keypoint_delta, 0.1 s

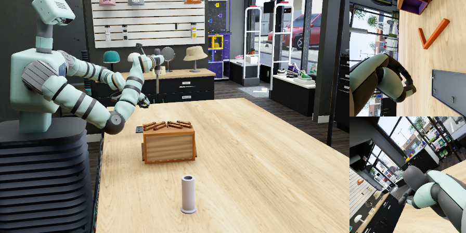R -100 157 1617, -27 -1 96, 96 5 27, 0, tips 11 47 97, 17 25 96, 5 35 64. L -159 417 1673, 36 85 39, -84 12 53, 0, tips 15 -34 90, 16 -44 91, 5 -37 59. Base. Camera 543, -1 27 96, 100 3 0

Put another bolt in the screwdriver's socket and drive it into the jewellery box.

R491501542472499488471499492t508512493i501493495m500500497 L494497487519485514518485512t500499500i500501499m500500500 B500500500
